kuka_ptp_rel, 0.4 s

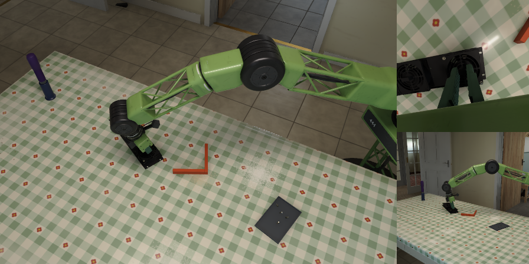R joints 9 67 53 -8 73 -30, 1064 -193 34, -23 -10 -97, -41 91 0, 17. Torso joints 605. Base. Camera 1068 584 1084, -16 -60 -78, -97 25 0

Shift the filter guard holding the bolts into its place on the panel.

GRIP(0.0)
